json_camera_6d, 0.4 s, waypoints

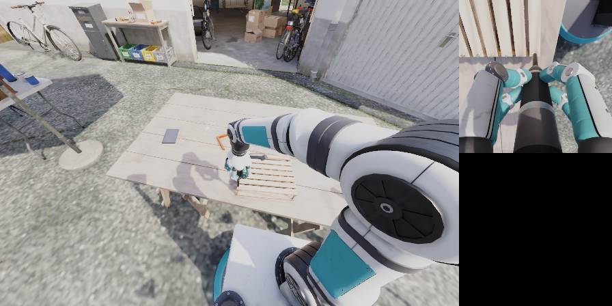R 41 88 699, 2 64 77, -86 40 -31, 28, tips 0 -22 145, 22 -7 145, 13 18 145, -13 18 144, -21 -7 145. Base. Head 13 51. Camera 1578, 0 -63 -78
{"arm": {"position": [0.041, 0.088, 0.699], "rotation": [0.502, 0.655, -0.564, -0.864, 0.399, -0.306], "gripper": 0.028, "thumb": [0.000, -0.022, 0.145], "index": [0.022, -0.007, 0.145], "middle": [0.013, 0.018, 0.145], "ring": [-0.013, 0.018, 0.144], "little": [-0.021, -0.007, 0.145]}, "base": [0.000, 0.000, 0.000], "head": [0.224, 0.893]}

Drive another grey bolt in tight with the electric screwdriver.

{"arm": {"position": [0.041, 0.091, 0.702], "rotation": [0.502, 0.656, -0.564, -0.864, 0.397, -0.308], "gripper": 0.014, "thumb": [0.003, 0.004, 0.128], "index": [-0.016, 0.010, 0.111], "middle": [-0.009, -0.017, 0.111], "ring": [0.010, -0.010, 0.116], "little": [0.009, 0.003, 0.124]}, "base": [0.000, 0.000, 0.000], "head": [0.224, 0.893]}
